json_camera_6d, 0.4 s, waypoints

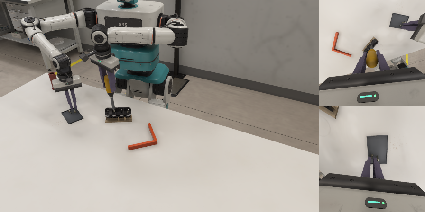R -449 3 1312, 2 81 58, -91 25 -32, 9. L -224 -85 1125, 1 72 70, -78 -43 45, 36. Base. Camera 799, -2 -81 -59
{"right": {"position": [-0.449, 0.003, 1.312], "rotation": [0.408, 0.528, -0.745, -0.913, 0.251, -0.322], "gripper": 0.009}, "left": {"position": [-0.224, -0.085, 1.125], "rotation": [-0.622, 0.547, -0.561, -0.783, -0.430, 0.450], "gripper": 0.036}, "base": [0.000, 0.000, 0.000]}

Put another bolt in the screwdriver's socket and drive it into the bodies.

{"right": {"position": [-0.449, 0.011, 1.318], "rotation": [0.430, 0.522, -0.736, -0.902, 0.265, -0.340], "gripper": 0.010}, "left": {"position": [-0.225, -0.083, 1.130], "rotation": [-0.622, 0.547, -0.561, -0.783, -0.430, 0.450], "gripper": 0.000}, "base": [0.000, 0.000, 0.000]}
